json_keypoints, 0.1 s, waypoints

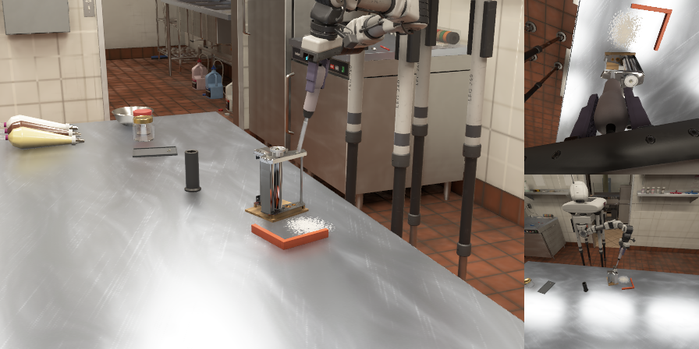R 563 470 341, 7 -19 -98, 83 55 -5, 35. Base. Camera 1280 1997 648, -34 -89 -30, -93 36 -1
{"arm": {"points": [554.7, 492.1, 458.9, 539.7, 454.7, 342.6, 585.4, 484.8, 339.9]}, "base": [0.0, 0.0, 0.000]}

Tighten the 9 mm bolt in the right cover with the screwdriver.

{"arm": {"points": [554.1, 493.4, 457.4, 543.3, 458.0, 341.0, 581.2, 482.1, 338.9]}, "base": [0.6, 0.3, 0.000]}
